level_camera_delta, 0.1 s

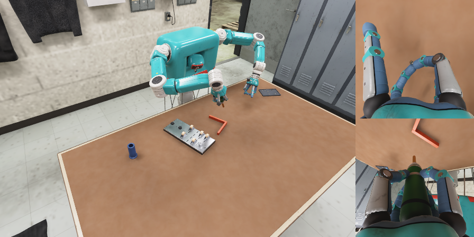R 247 650 961, 31 82 47, -66 -17 73, 28, tips 0 -22 122, 22 0 122, 0 20 123, -19 0 122. L 527 830 1257, -28 88 -38, -96 -25 12, 0, tips 0 5 111, 83 0 119, 0 -6 111, -75 0 122. Base. Camera 895, 0 65 76, 100 0 0

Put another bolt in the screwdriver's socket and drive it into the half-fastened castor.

R534499534518516502485t500531479i457496463m501458464r541496464 L459493477480533491500t500494496i502500499m500510493r500500500 B500500500
